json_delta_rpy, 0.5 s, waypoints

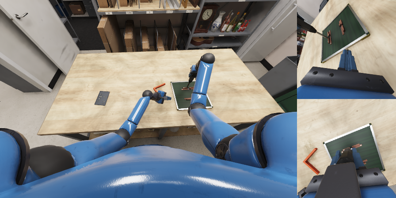R 663 -399 177, 34 -6 -94, -17 -99 0, 37. L 522 -200 68, 18 -81 -55, -67 31 -68, 2. Base. Camera 97 -3 773, 52 -3 -86, -6 -100 0

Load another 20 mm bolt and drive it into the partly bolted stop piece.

{"right": {"position": {"x": 0.3, "y": -0.1, "z": -5.2}, "rotation": {"roll": 0.1, "pitch": 0.1, "yaw": 0.0}, "grip": 0.29}, "left": {"position": {"x": -21.9, "y": -95.1, "z": -21.6}, "rotation": {"roll": -2.4, "pitch": 35.6, "yaw": 13.6}, "grip": 0.00}, "base": {"forward": 0.0, "left": -0.1, "turn_left": 0.0}}
